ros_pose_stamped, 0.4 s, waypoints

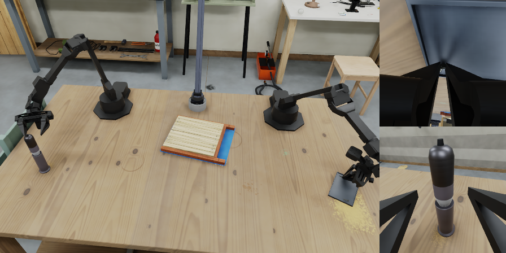R 473 -665 165, 91 33 -26, 34 -94 0, 60. L 453 671 17, -35 -40 -85, 84 -54 -9, 6. Camera 1300 84 1005, -74 -7 -66, -10 100 0
right_pose: {position: {x: 0.4731, y: -0.6650, z: 0.1651}, orientation: {x: -0.781, y: -0.138, z: -0.600, w: 0.106}}
right_gripper: {position: 0.0599}
left_pose: {position: {x: 0.4530, y: 0.6708, z: 0.0174}, orientation: {x: 0.838, y: 0.470, z: -0.262, w: 0.095}}
left_gripper: {position: 0.0058}

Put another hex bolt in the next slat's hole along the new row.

right_pose: {position: {x: 0.4731, y: -0.6650, z: 0.1652}, orientation: {x: -0.781, y: -0.138, z: -0.600, w: 0.106}}
left_pose: {position: {x: 0.4527, y: 0.6696, z: 0.0231}, orientation: {x: 0.838, y: 0.469, z: -0.261, w: 0.097}}
left_gripper: {position: 0.0014}
